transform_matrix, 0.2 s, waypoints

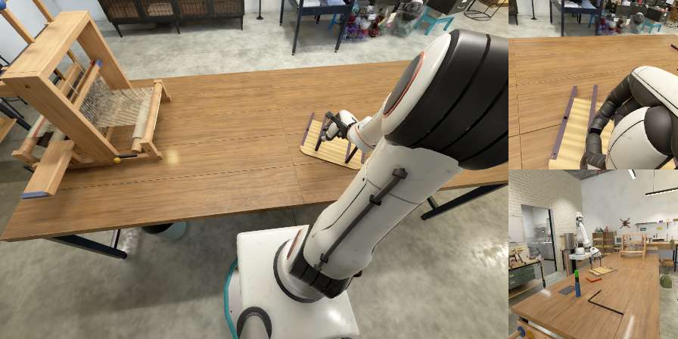R 556 -211 149, 33 31 -89, 77 -63 7, 0, tips 24 58 154, 26 75 156, 9 64 89, -14 61 80, -32 59 72. Base. Camera 10 147 789, 53 -6 -85, -12 -99 0
matrix: 0.540 0.774 0.330 0.556 0.714 -0.629 0.307 -0.211 0.445 0.070 -0.893 0.149; gripper: 0.000; thumb: 0.024 0.058 0.154; index: 0.026 0.075 0.156; middle: 0.009 0.064 0.089; ring: -0.014 0.061 0.080; little: -0.032 0.059 0.072
base: 0.000 0.000 0.000

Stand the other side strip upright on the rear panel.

matrix: 0.540 0.773 0.333 0.555 0.714 -0.630 0.306 -0.211 0.446 0.072 -0.892 0.138; thumb: 0.026 0.069 0.149; index: 0.029 0.064 0.150; ring: -0.014 0.061 0.079; little: -0.030 0.059 0.072
